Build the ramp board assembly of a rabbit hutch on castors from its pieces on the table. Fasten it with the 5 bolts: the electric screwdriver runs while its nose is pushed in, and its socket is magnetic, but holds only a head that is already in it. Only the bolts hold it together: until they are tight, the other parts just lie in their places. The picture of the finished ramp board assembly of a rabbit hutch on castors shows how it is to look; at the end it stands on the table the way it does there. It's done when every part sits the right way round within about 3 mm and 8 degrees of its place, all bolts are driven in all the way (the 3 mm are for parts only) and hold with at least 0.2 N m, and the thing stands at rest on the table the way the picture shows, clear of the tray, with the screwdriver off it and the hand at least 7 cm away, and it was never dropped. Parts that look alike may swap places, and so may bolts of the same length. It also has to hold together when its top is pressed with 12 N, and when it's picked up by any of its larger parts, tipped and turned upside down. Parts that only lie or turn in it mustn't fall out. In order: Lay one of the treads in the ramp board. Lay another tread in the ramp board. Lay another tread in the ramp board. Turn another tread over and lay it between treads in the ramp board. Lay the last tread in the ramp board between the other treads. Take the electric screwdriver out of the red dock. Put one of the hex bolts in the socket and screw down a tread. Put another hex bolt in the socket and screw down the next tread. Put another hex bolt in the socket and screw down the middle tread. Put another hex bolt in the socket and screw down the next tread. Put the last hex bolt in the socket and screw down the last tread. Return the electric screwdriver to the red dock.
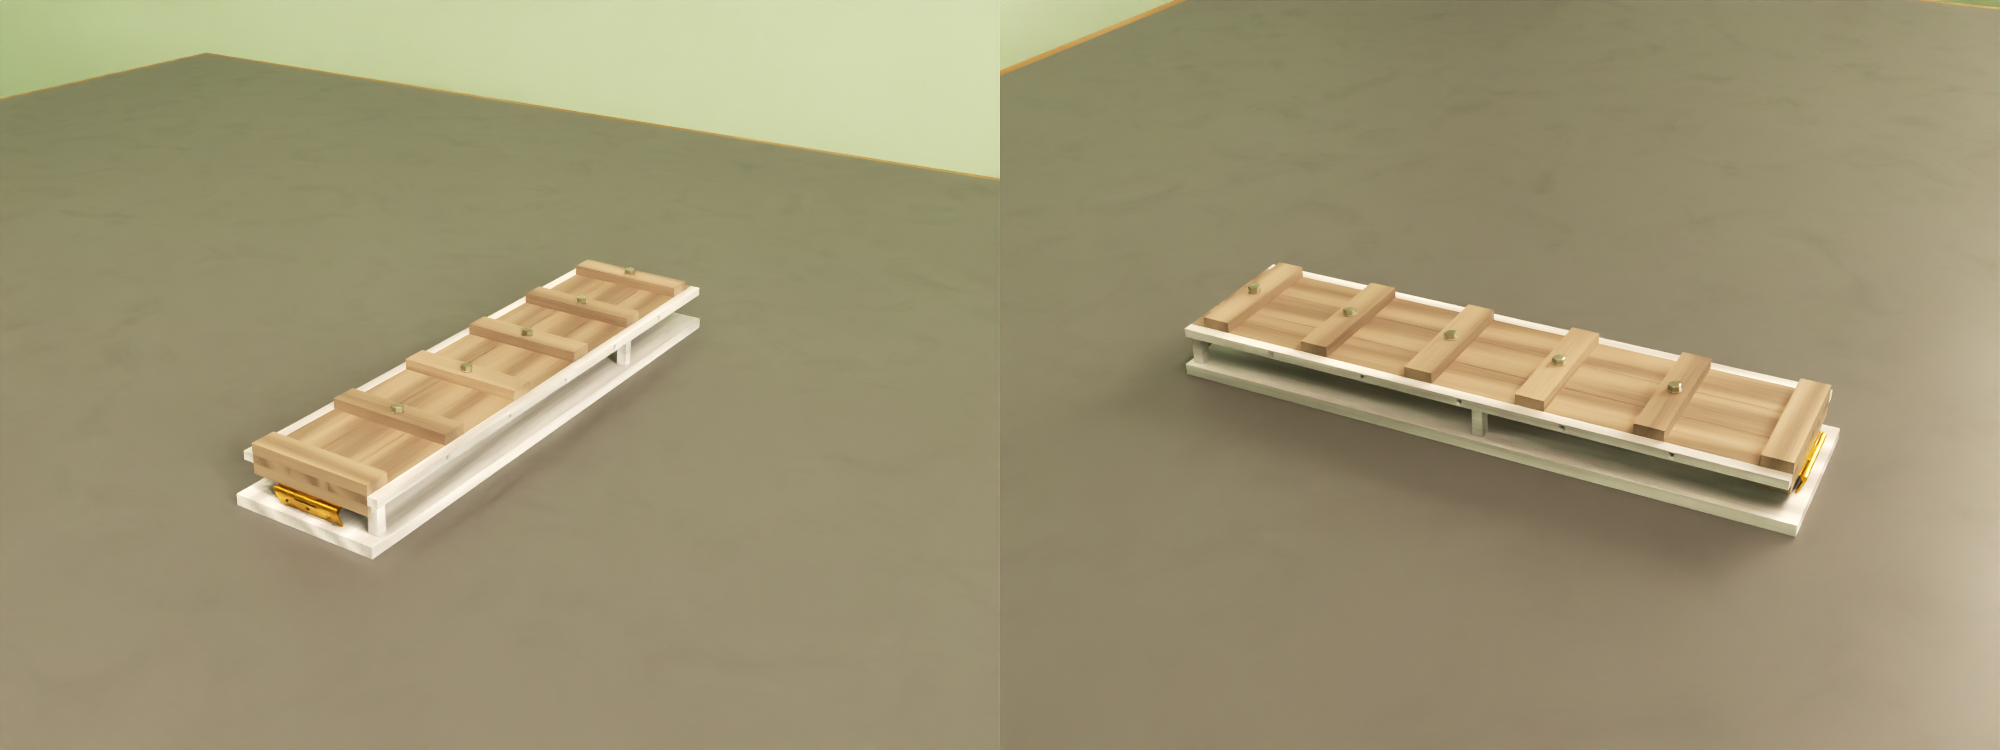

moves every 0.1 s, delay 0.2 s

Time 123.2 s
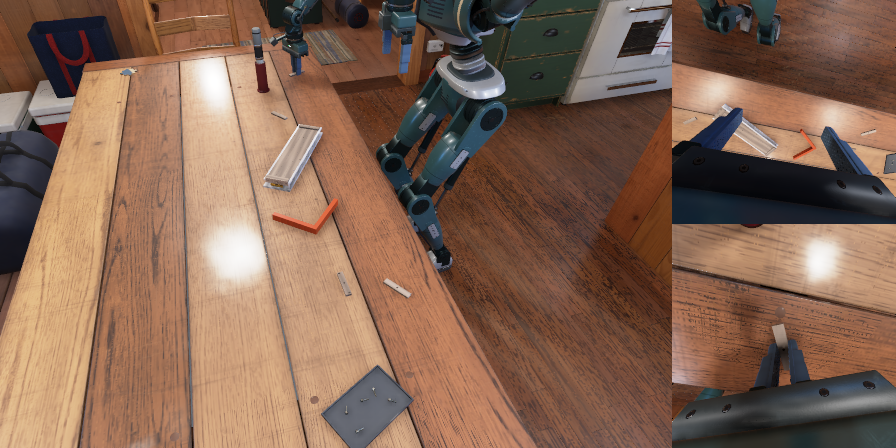C544 R462699676501600498437502578014e512605714 L538624527499600500525500403110e605562492

R535484474500526499500
R539491470500529499500
R540494469500531500500e499493498
R541496469500531500500
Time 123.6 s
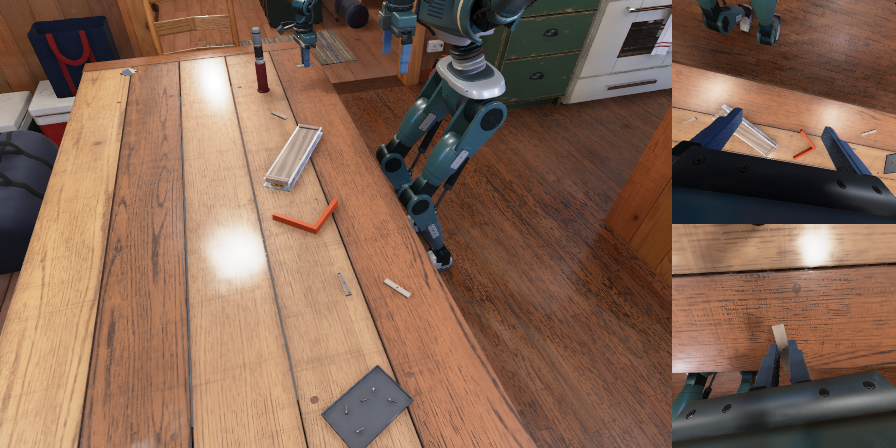C544 R473689667500600498463502593014e515600719 L538624527499600500525500403110e605562492

R539497470499530499500
R536497472499529499500
R531498478499524499500
R522498485500517500500
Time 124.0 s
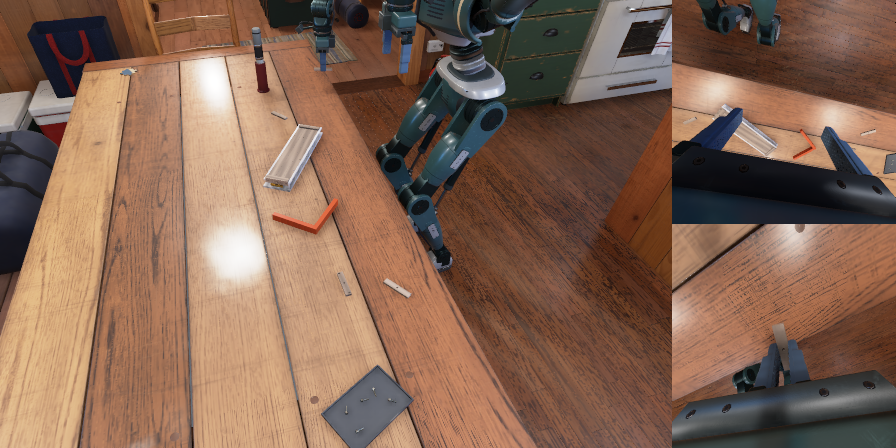C544 R490687654500600498507502600014e514598718 L538623527499600500525500403110e605563492

R512499491500510500500
hold
R501500499
hold
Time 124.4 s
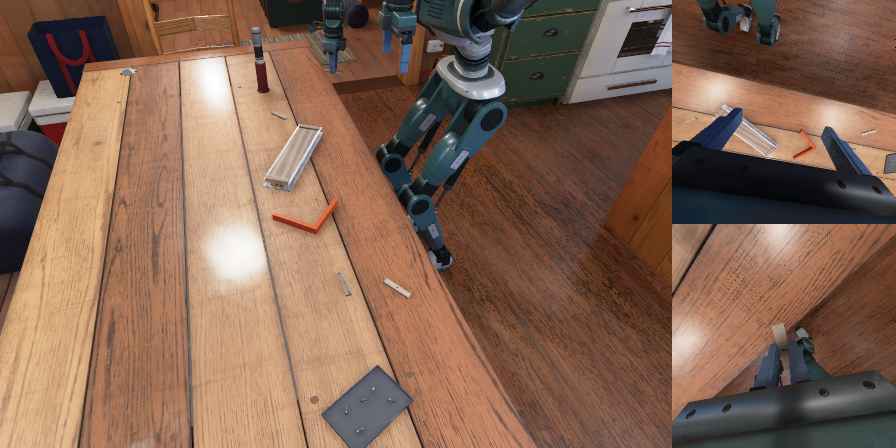C544 R499686648499600498528502596014e512598715 L538624527499600500525500403110e605563492

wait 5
B501502500
B503505500
B505509500
B508513500
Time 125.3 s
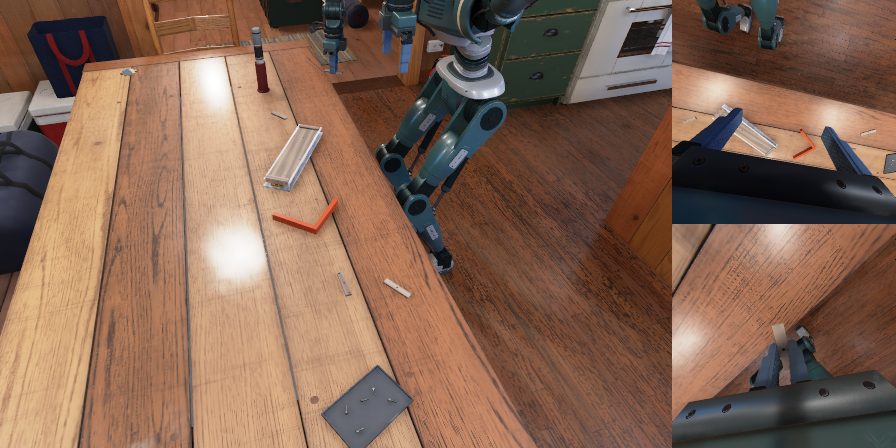C544 R498686648499600498528503596014e512598715 L538623527499600500525500403110e605563492

B510517500
B512521500
B513523500
B515526500
